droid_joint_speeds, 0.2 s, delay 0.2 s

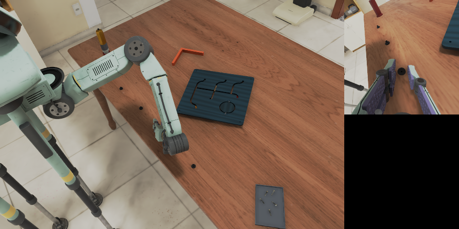R joints 13 111 123 107 -111 -112 -165, 529 -189 31, 18 84 -51, 87 -38 -33, 24. Torso joints 597. Base. Camera 198 -920 1014, 31 57 -76, 80 -59 -11

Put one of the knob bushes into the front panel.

[-0.03, -0.02, 0.03, 0.05, 0.06, 0.04, -0.01, 0.81, 0.000, 0.000, 0.000, 0.00]
